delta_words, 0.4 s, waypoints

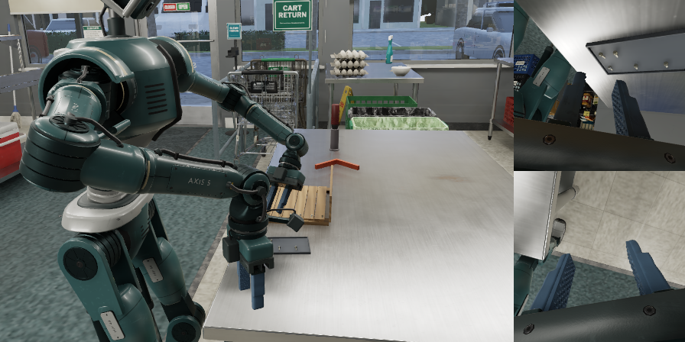R -22 480 743, 0 100 0, 38 0 -93, 56. L 38 544 1285, -37 76 -53, 83 0 -56, 30. Base. Camera 631, -1 32 95, 100 2 0

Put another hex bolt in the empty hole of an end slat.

R tipaway 0 L left 7 down 32 near 23 tipnear 8 ccw 19 tipleft 3 close 5 B500500500
